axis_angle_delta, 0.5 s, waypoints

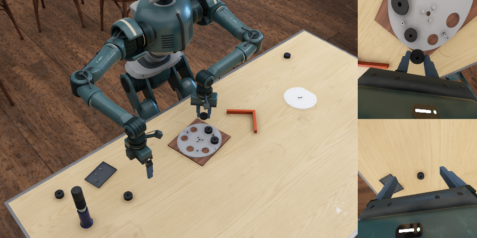R 480 -481 141, 0 0 -100, 100 0 0, 110. L 379 -71 74, -1 0 -100, -75 -66 0, 35. Base. Camera 1399 -1004 1432, -56 43 -71, 63 77 -2

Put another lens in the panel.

right position: 0.0 0.0 0.0
left position: -0.5 -5.4 -2.3; rotation: -0.24 -0.22 0.95 1.4; gripper: 0.0
base: 0.0 0.0 0.0
